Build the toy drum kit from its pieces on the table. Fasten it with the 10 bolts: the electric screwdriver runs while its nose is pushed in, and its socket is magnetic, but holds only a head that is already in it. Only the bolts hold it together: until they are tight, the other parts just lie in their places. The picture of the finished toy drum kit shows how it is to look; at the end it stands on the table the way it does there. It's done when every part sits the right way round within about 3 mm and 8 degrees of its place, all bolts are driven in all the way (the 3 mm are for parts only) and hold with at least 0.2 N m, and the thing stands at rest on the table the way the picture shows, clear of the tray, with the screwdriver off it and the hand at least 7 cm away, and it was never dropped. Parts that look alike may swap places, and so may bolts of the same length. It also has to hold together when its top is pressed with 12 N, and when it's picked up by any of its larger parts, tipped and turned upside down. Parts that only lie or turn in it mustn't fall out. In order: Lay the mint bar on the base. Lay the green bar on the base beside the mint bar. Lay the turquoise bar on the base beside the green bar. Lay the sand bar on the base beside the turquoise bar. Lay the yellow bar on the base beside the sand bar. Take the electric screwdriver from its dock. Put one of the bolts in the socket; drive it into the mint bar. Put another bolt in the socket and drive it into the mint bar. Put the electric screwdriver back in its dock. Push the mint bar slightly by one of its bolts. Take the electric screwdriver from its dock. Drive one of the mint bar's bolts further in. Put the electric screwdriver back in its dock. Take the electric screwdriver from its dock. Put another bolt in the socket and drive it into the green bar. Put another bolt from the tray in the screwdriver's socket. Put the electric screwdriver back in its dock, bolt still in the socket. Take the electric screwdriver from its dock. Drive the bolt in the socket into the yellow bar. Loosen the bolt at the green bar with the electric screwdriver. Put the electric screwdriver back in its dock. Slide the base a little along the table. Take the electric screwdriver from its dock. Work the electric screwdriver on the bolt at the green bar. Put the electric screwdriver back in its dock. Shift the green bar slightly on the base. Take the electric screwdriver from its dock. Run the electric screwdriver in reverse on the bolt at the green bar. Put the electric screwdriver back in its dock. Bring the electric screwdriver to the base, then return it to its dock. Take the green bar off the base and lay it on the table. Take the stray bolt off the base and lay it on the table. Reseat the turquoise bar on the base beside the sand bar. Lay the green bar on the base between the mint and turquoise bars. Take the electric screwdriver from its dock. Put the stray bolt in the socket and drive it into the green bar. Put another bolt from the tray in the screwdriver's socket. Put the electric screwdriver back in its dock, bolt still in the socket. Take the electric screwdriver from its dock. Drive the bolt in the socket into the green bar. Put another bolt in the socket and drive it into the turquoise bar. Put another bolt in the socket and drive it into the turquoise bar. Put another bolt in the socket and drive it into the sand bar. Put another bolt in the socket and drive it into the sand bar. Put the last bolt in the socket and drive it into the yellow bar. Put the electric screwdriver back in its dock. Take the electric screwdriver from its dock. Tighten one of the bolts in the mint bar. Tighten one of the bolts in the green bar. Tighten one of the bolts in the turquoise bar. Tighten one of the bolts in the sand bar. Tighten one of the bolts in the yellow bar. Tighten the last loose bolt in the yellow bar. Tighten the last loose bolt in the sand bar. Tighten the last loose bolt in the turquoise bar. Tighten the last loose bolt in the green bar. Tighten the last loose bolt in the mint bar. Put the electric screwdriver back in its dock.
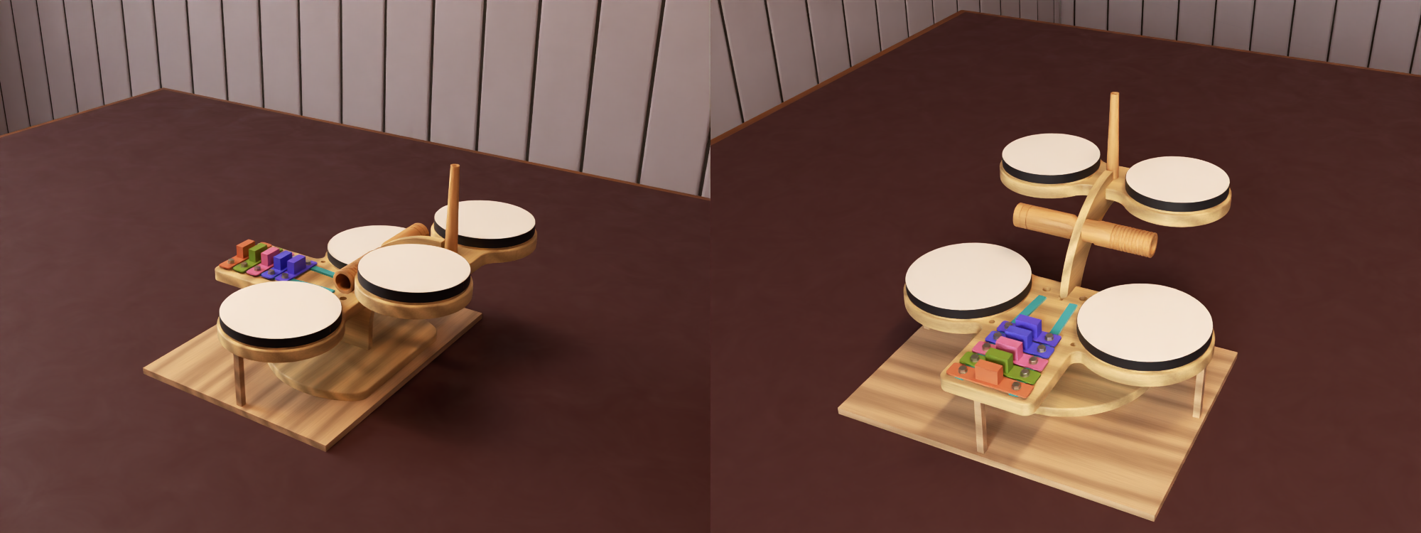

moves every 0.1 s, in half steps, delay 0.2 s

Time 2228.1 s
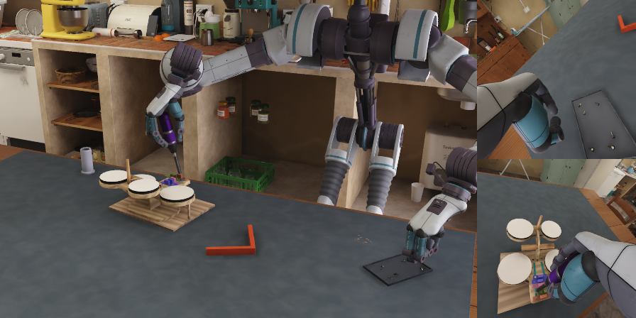C521 R446643658522598499407521469025t523534653i534580654m509580654e447625774 L609678541500600500578500562000t524456634i527428636m509446593e719626626

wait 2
R501500502
R500506504
R500512504
R502516503
R502514503
R501508502
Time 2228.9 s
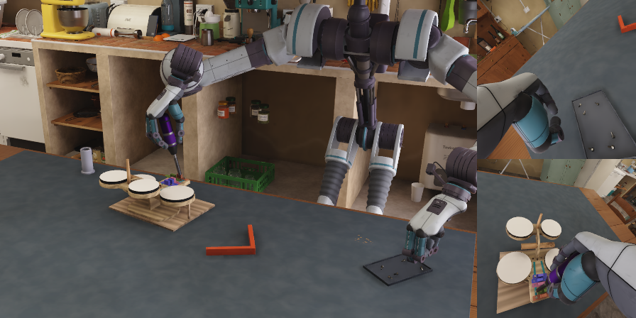C521 R446645658522598499407521469025t523534653i534580654m509580654e447625776 L609678541500600500578500562000t524456634i527428636m509446593e719626626

R500502500
hold
hold
hold
